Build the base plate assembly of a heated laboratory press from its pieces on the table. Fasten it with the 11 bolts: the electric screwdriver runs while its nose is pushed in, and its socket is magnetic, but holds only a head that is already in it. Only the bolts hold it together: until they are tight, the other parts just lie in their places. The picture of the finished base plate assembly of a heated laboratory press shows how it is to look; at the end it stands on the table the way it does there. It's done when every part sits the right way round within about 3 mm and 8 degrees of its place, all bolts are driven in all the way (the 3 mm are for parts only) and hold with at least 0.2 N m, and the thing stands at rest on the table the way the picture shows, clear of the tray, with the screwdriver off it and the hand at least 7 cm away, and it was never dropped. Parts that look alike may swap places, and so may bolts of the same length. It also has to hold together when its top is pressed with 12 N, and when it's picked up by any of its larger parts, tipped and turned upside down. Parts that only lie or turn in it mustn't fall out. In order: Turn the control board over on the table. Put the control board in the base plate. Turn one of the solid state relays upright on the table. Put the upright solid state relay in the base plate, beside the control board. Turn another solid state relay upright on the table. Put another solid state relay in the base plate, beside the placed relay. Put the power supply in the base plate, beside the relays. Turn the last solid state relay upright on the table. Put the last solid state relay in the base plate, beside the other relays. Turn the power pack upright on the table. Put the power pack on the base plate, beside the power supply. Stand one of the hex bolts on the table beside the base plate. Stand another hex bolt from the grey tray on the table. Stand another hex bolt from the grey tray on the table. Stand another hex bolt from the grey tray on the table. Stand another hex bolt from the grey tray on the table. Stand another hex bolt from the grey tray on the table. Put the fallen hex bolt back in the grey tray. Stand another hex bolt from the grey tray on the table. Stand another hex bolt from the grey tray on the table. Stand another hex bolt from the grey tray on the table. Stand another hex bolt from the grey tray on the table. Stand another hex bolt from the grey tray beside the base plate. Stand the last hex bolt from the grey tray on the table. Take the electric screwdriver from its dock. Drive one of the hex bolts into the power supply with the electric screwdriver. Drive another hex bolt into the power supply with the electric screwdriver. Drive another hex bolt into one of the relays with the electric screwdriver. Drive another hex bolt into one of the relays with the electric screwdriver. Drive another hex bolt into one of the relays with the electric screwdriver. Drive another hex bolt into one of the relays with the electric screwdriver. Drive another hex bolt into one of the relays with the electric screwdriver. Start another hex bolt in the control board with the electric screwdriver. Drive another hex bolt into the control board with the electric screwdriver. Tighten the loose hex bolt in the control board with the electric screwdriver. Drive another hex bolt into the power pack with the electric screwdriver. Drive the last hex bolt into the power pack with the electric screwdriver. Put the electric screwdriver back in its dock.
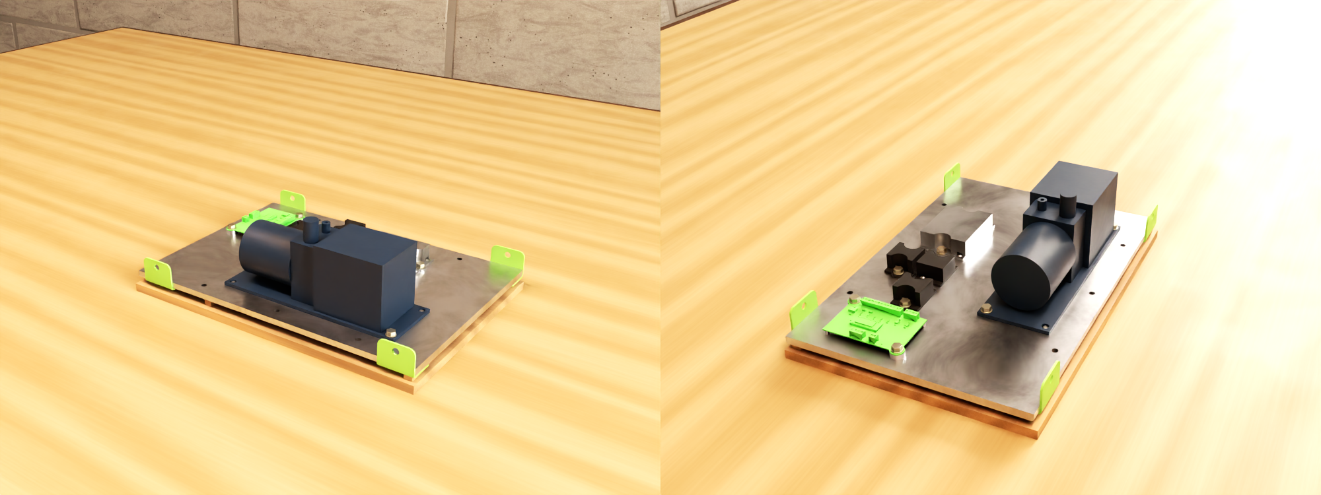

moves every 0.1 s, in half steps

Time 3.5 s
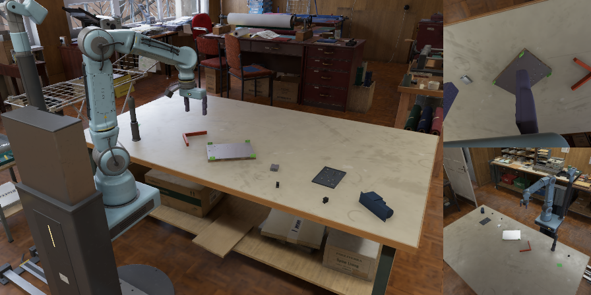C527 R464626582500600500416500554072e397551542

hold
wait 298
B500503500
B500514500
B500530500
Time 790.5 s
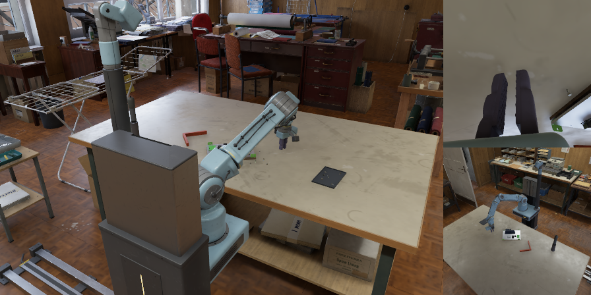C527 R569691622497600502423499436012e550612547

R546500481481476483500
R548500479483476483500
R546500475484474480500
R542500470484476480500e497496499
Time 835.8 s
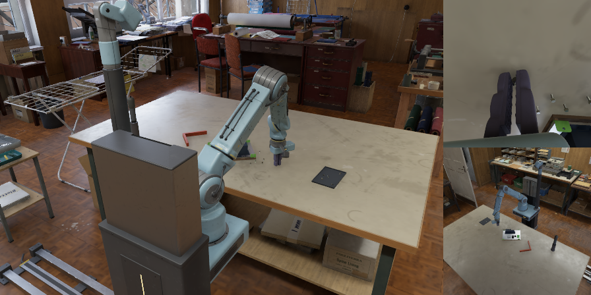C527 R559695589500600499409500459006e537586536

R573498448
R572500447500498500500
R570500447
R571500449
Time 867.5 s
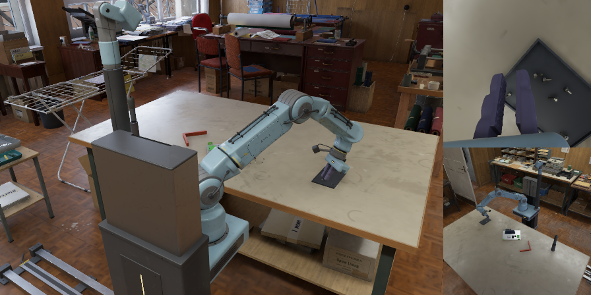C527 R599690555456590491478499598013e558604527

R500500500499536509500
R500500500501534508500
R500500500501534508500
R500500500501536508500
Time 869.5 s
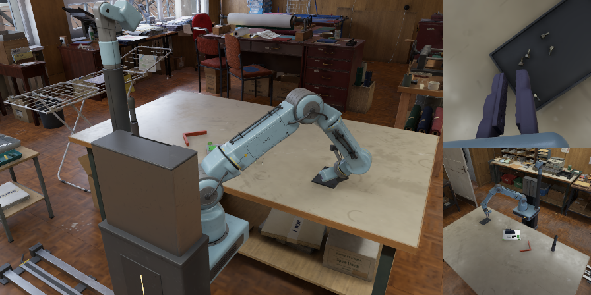C527 R601691556469570565590500543011e561597511

R504500501508534504500
R506502500508532504500
R506504500507526502500
R502504499504518501500
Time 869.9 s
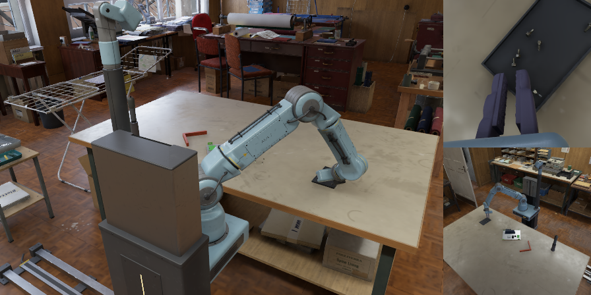C527 R602691556484565574598500521011e560595509

R500502500503510501500
hold
hold
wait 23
R499502503
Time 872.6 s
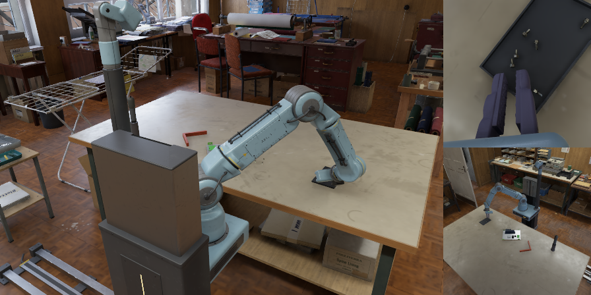C527 R602692556487564576599500517011e560594508

R498504507
R496508512
R496512518499498498500
R495516521
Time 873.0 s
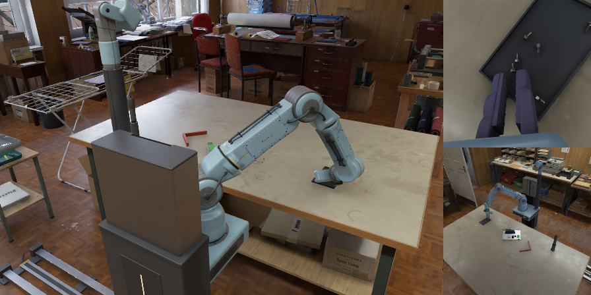C527 R602693559487564575599500517011e560595510

R496516518502498499500
R498514511
R499510504500500500500
R501504502
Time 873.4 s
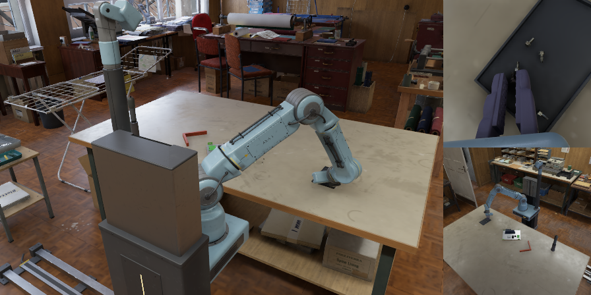C527 R601696562486564576598500518011e561598511

hold
hold
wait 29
R500502500500500500488
hold
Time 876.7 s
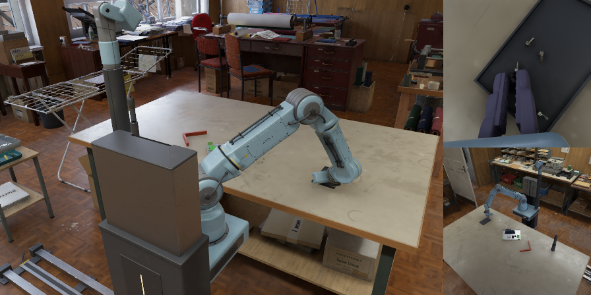C527 R601696562486564576598500518007e561598511

hold
hold
hold
hold
R501500502
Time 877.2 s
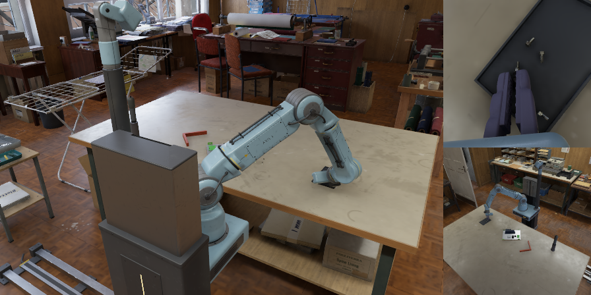C527 R601696562486564576598500518006e561598511

R501496502
R496488506496498499500
R485482516489496498500
R472480529483492495500
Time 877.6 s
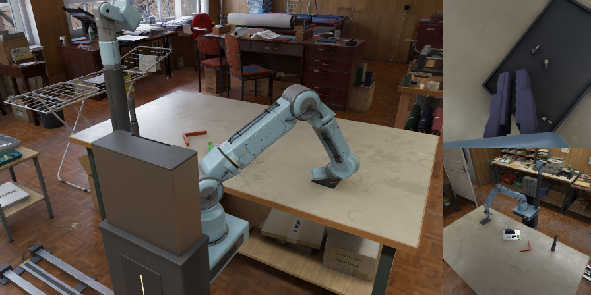C527 R599694564485568572598500520006e559595514

R461484539477488495500
R456490543471486496500
R452494549468486492500
R451496547467486491500
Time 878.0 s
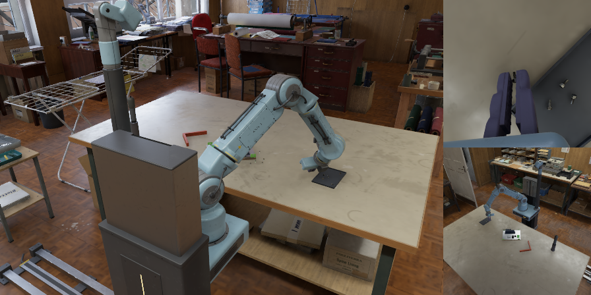C527 R589691574482583553595501530006e548589527

R451498547469486490500
R452500549469486490500
R454500548469484490500
R454498548469484490500
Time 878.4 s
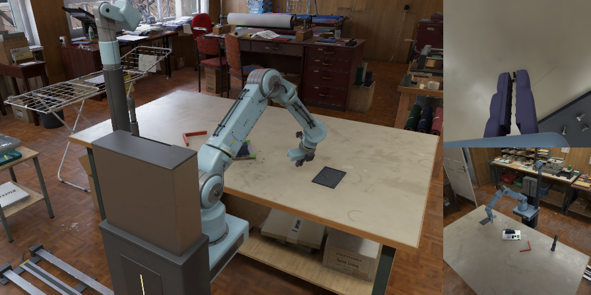C527 R580691583484593533592502540006e534588542

R457500545470486487500
R456502548472484487500
R454502548471484485500
R456502548471486485500
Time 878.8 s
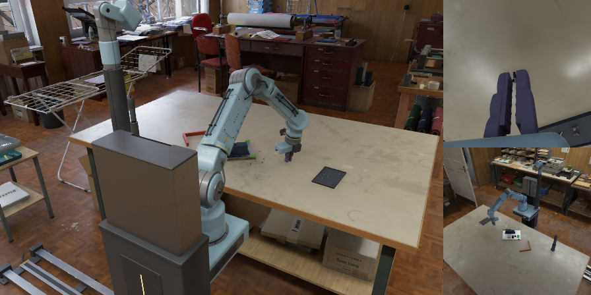C527 R569691595492599507586503551006e519591555

R456502548471486485500
R457502547473484484500
R457502547475484483500
R459504546474484482500
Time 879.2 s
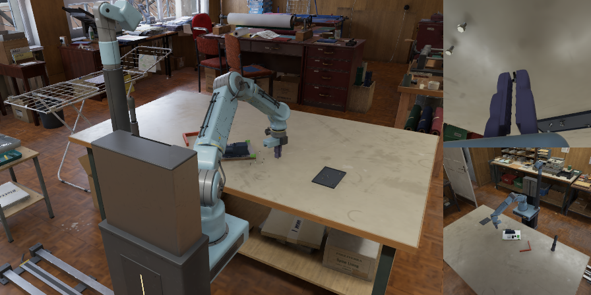C527 R559692605505599487580504560006e505597567

R458508549472484482500
R457508547474484482500
R460512544476486481500
R465514538481488483500
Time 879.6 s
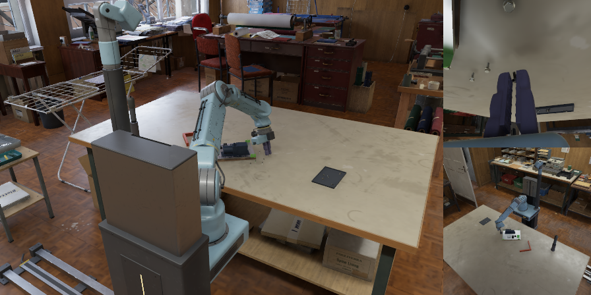C527 R550694615521593469573506568006e492609576

R476514528487490488500
R486508515493494492500
hold
hold
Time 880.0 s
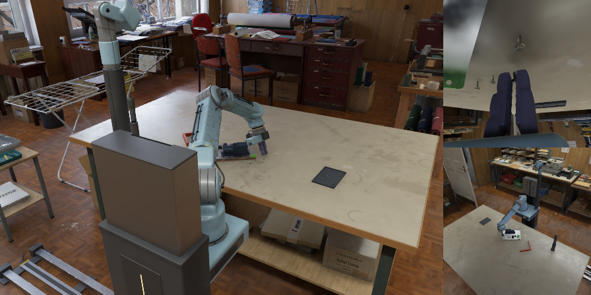C527 R548695618526590466571506570006e487614579

hold
hold
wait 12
R500502500
R501504502501500497500
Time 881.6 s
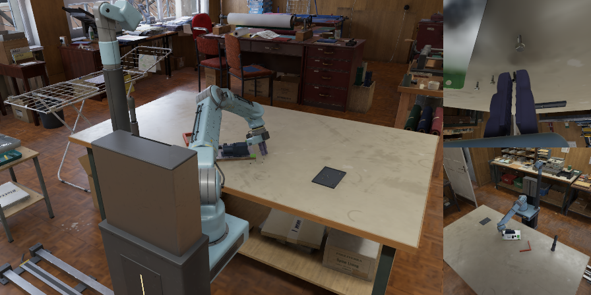C527 R548696618526590466571505570006e487614579

R501504502502500495500
R498504501504500492500
R499506498
R501506497501500497500
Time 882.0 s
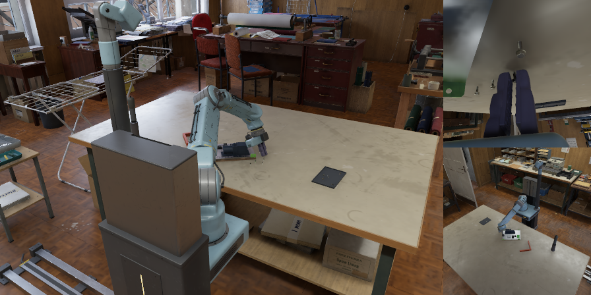C527 R548697618530590468571501570006e485614579

R502506499
R500500500
hold
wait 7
R500500500500500500508
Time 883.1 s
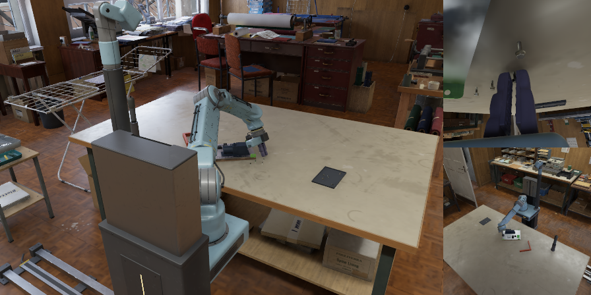C527 R548697618530590468571501570006e485614579

hold
hold
hold
R500500500499500498514
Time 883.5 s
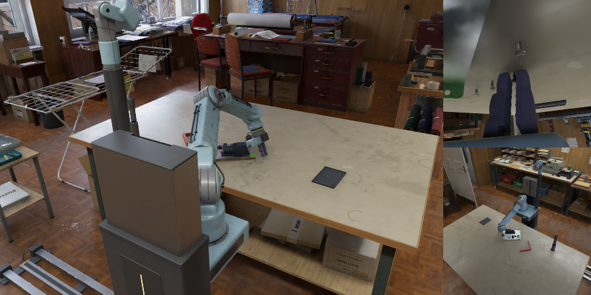C527 R548697618530590468571501570007e485614579

R500500500499500498503
hold
hold
R498500501500500500503
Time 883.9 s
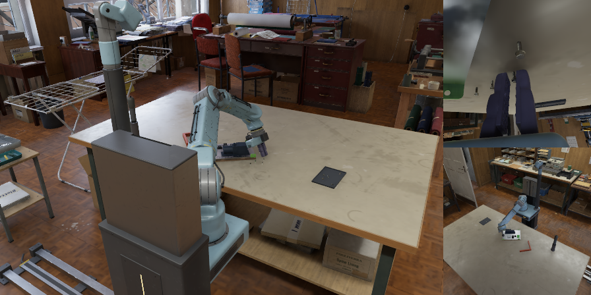C527 R548697618531590468571501570009e484615579

hold
R501500502
R503498501
R503494501
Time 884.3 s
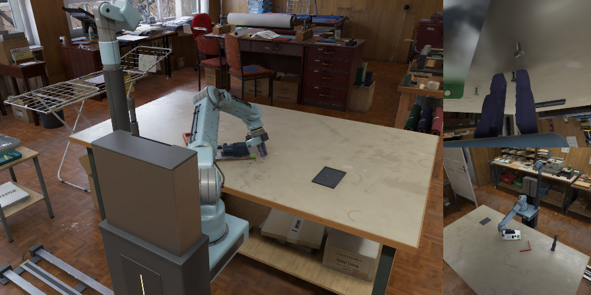C527 R548697618531590468571500570013e485615579

R503480501
R503472501
R501472502
R501480502
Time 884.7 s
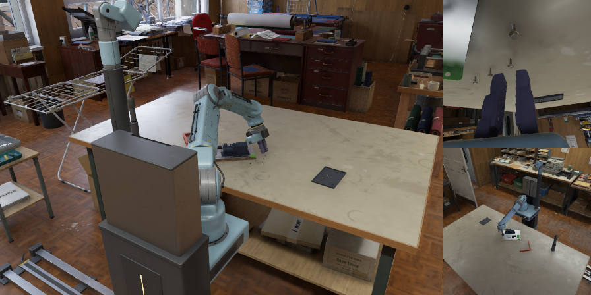C527 R548692619531590468571500570013e485612578

R500490500
hold
hold
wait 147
R501500497501500502500
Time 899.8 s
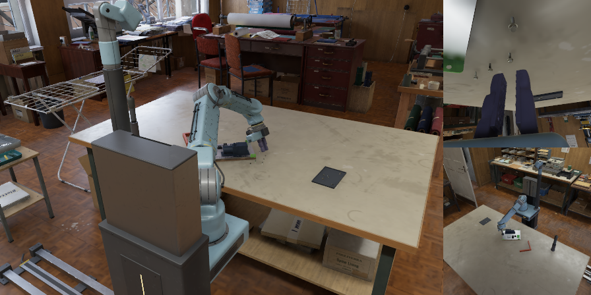C527 R548691619531590468571501570013e485612578

R507500491504502505500
R515502482509506507500
R525502468515512514500
R534500458519514517500
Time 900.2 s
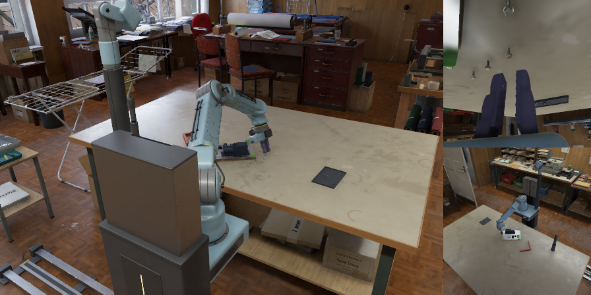C527 R551691615524593473575500567013e489607576

R541500454521516518500
R540500452524516519500
R540500452526516518500
R542500451526518518500
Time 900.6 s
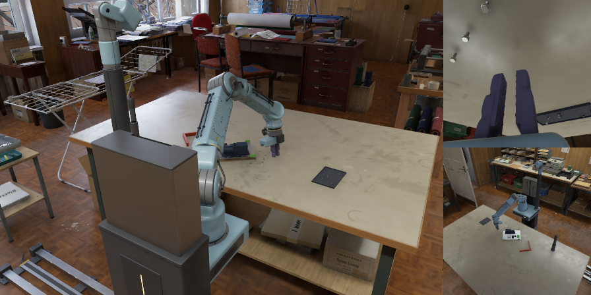C527 R560691604508599488582500557013e501597568

R542500451528518518500
R543500453527516516500
R543500453526516514500
R543500453526516514500
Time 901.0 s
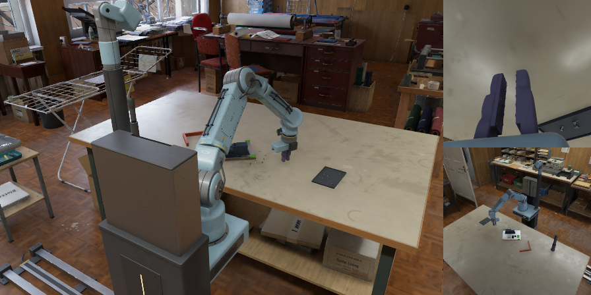C527 R569691594496600508589500546013e516590557

R543500453528516513500
R544500452530518513500
R543500453527516511500
R543498453527516511500
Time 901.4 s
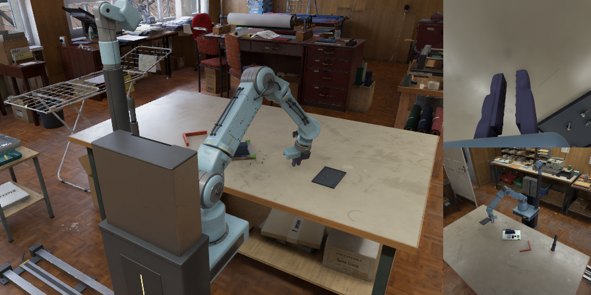C527 R579691584490595529594500534013e530586543

R543500453529518511500
R543500453531516508500
R545498454530516506500
R546500452530516506500
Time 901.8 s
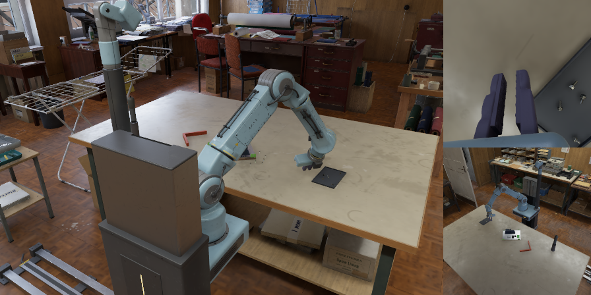C527 R588691573489585551598500522013e543586528

R546500452530516506500
R545500454530516506500
R542502457529516504500
R539504461526514501500
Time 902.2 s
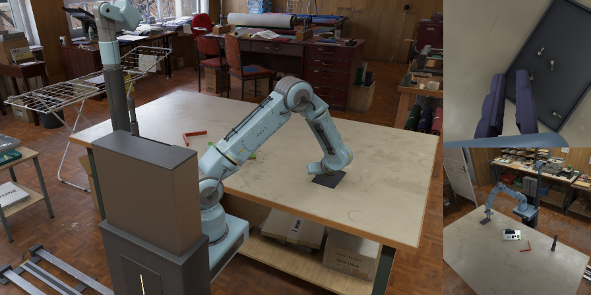C527 R598691563493571570600500509013e554590514

R528504471518510502500
R517502483511506500500
hold
hold
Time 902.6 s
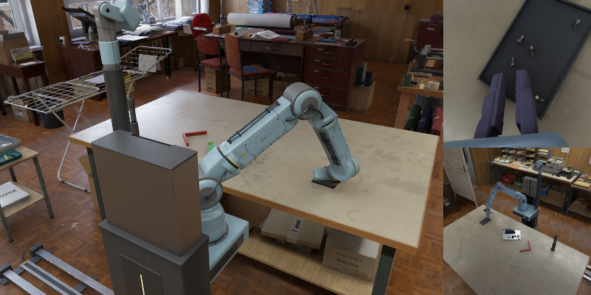C527 R603692559497564577600500504013e558592508

hold
hold
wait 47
R499504504
R500508511
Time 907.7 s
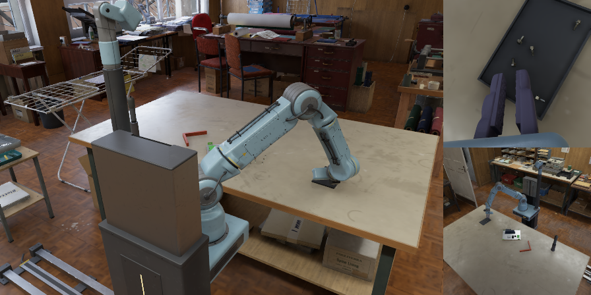C527 R603692559497564577600500504013e558592508

R499512520501500502500
R500514523
R499516522
R499516515
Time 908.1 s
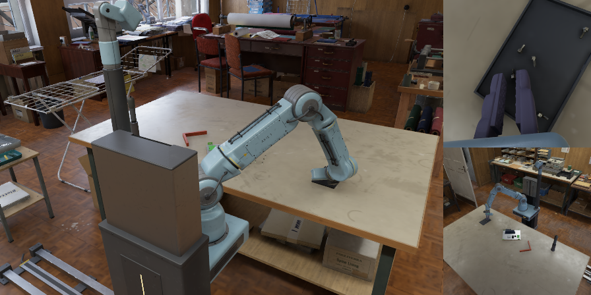C527 R602695564496564577600500504013e560595511

R500510506
R501506502
hold
hold
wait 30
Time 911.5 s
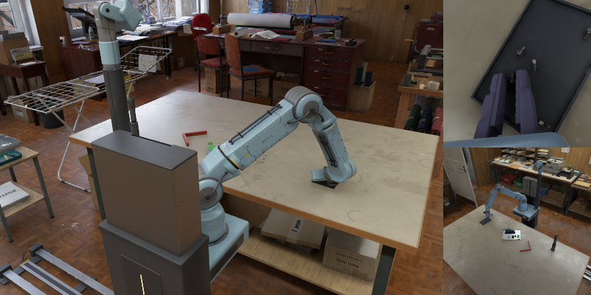C527 R602696565497564577600500504013e560596511

R500502500500500500487
hold
hold
hold
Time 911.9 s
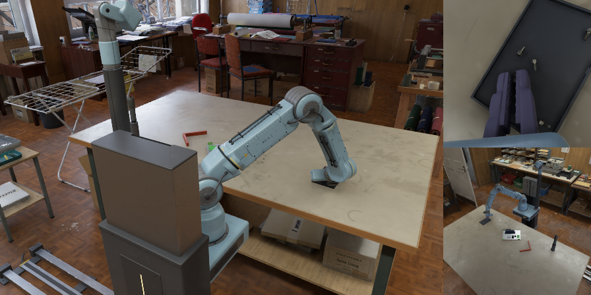C527 R602696565497564577600500504006e560596511

hold
hold
R500500500
R498494501498500501500
R491488503496496499500
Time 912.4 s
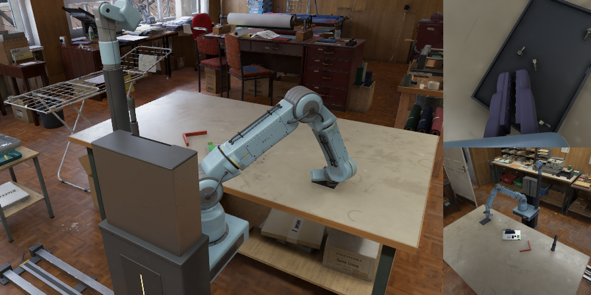C527 R602696565496564577600501504006e560596511

R477480508491492499500
R465480515485486499500
R451484518478478499500
R443490518476474498500
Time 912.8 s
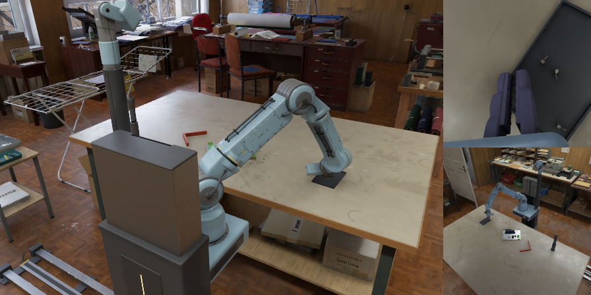C527 R597692567491570571599500512006e554590516

R441494519475474496500
R441498519475476494500
R443498518476476494500
R441498519476474494500
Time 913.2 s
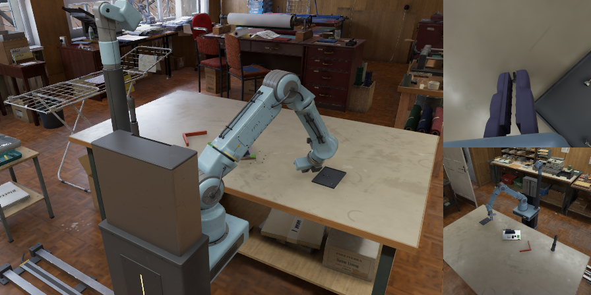C527 R582691571481584551594501533006e544585526

R444500520476474492500
R444500520477474489500
R447500517477474489500
R445500518477474489500
